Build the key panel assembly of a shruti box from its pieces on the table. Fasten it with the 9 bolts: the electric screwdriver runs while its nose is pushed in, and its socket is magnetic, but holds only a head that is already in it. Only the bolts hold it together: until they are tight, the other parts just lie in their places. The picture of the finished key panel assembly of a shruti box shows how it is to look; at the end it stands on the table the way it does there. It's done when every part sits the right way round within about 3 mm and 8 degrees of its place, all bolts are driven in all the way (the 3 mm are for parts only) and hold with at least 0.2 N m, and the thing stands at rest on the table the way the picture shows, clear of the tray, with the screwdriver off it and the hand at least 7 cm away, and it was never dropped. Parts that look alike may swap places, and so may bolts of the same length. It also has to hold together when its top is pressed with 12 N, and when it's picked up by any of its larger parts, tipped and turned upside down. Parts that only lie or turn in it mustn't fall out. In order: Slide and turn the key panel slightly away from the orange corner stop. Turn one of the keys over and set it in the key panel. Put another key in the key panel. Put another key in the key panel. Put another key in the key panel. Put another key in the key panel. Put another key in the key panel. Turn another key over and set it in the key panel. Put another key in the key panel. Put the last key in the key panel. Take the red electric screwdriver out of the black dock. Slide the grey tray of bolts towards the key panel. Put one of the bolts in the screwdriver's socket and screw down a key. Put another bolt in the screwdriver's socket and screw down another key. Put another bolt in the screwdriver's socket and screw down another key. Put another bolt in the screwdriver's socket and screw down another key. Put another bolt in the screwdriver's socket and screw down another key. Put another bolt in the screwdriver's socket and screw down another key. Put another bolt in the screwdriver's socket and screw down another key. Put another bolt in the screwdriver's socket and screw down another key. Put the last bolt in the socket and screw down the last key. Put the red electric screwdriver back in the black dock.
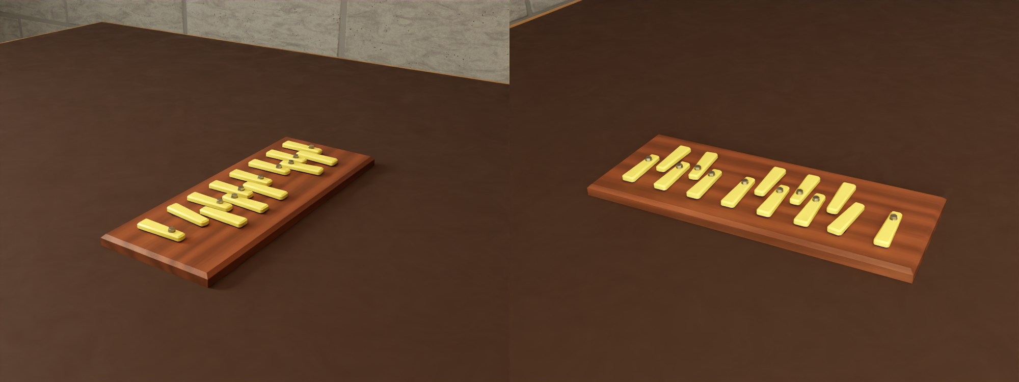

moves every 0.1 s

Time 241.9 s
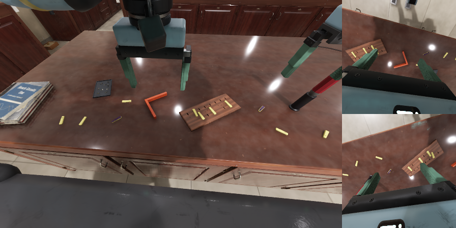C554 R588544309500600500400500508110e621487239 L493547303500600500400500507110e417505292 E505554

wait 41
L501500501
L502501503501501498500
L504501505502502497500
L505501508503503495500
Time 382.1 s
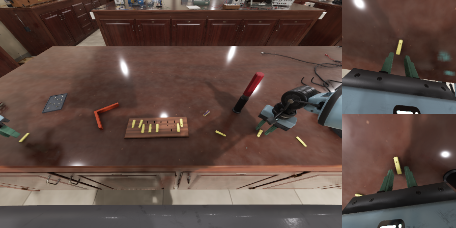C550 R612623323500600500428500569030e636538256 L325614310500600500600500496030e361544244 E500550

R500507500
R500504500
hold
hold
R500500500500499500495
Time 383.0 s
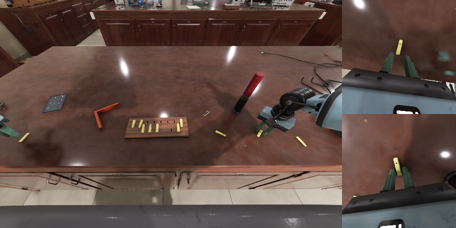C550 R612624323500600500428500569020e636538256 L325614310500600500600500496030e361544244 E500550

R500500500500500500495
R500500500500500500495
R500500499500500500495
R500500499500500500496
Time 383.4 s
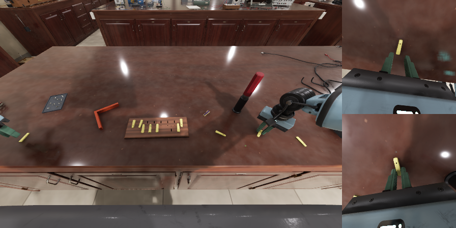C550 R612624323500600500428500569013e636538256 L325614310500600500600500496030e361544244 E500550

hold
R500500501500500500497
R500500501500500500497
R500500500500500500497
R500500500500500500505
hold
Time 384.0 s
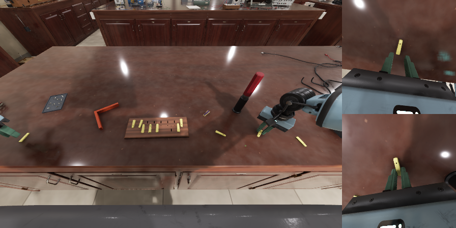C550 R612624323500600500428500569012e636538256 L325614310500600500600500496030e361544244 E500550

hold
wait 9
R500498500
R500492499
R498485500
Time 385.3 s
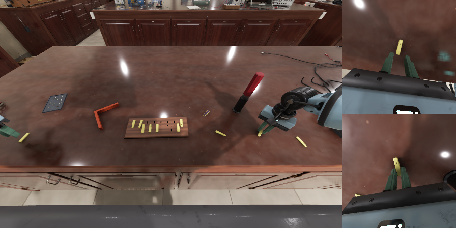C550 R612622323500600500428500569012e636538256 L325614310500600500600500496030e361544244 E500550

R491480501500498500500
R482480503500496500500
R469485505500494500500e492491512
R458491506500491500500 Le499502499
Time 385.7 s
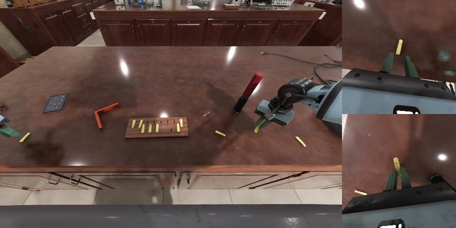C550 R602615325500600500423500564012e635536258 L325614311500600500600500496030e361544245 E500550

R452496507500490500500e483494524
R451499505499490500500 Le500502499
R450498507500489501500
R451504505500489500500e477498526
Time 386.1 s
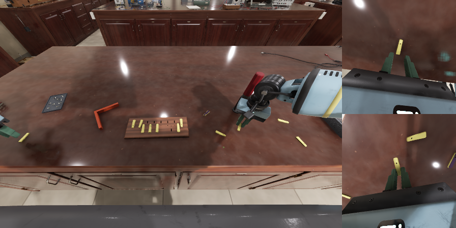C550 R581614327500600500414500550012e627533268 L325613310500600500600500496030e361544244 E500550

R450499507501489500500
R451500506500490500500
R450500507500490501500
R451500508500490500500
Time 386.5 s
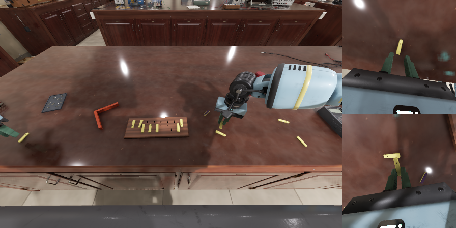C550 R559613329500600500407500536012e615532279 L325613310500600500600500496030e361544244 E500550

R451499508500489500500e465498523
R451499507500489500500
R451500506500490501500
R452502505500490500500
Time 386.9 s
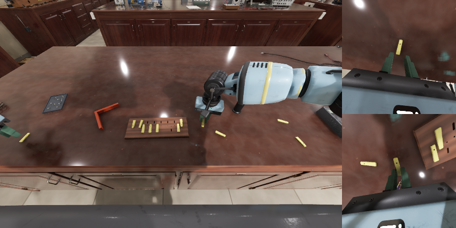C550 R538614333500600499402500521012e599534289 L325614310500600500600500496030e361544244 E500550

R454500507501490500500
R456500506501491500500
R461500506500492501500e466502510
R464500505500492501500
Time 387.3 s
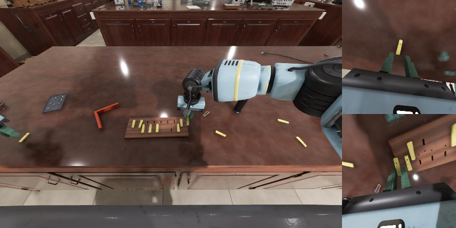C550 R520614335500600499400500508012e583535294 L325613310500600500600500496030e361544244 E500550

R468501505500493500500
R471501504500494500500
R475504503500495500500
R480506503501496500500
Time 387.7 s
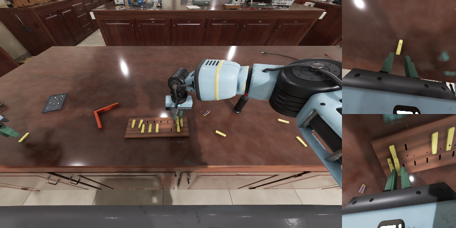C550 R508615336500600499400500499012e571537296 L325613310500600500600500496030e361544244 E500550

R487509502501497500500
R493512501
R498512500
R500508500
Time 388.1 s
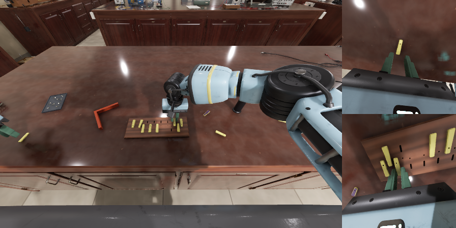C550 R505619337500600500400500497012e566541296 L325613310500600500600500496030e361544244 E500550

R501504500
hold
hold
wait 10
R499502500
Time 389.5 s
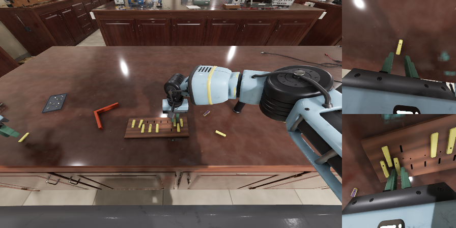C550 R505620337500600500400500497012e566541296 L325613310500600500600500496030e361544244 E500550

R499503500
R500503500
R501503500
R500500500
hold
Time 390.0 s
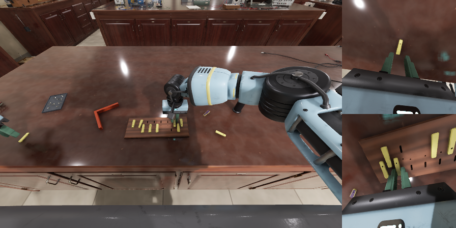C550 R505621337500600500400500497012e566542296 L325613310500600500600500496030e361544244 E500550

hold
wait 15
R500500500500500500515
R500500500500500500507
hold
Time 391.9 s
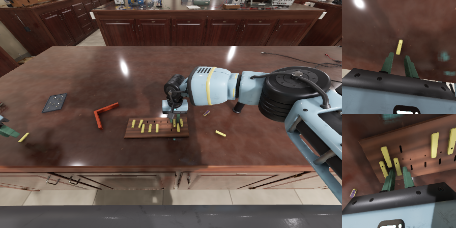C550 R505621337500600500400500497019e566542296 L325613310500600500600500496030e361544244 E500550

hold
R500499500
R500493500
R501487500500501500511
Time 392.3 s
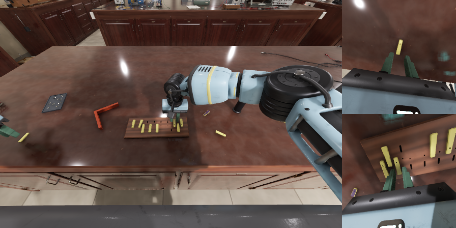C550 R505619337500600500400500497019e566541296 L325613310500600500600500496030e361544244 E500550

R508483498500507500500
R516483495500516500500
R525487492500525500500
R530493489500531500500
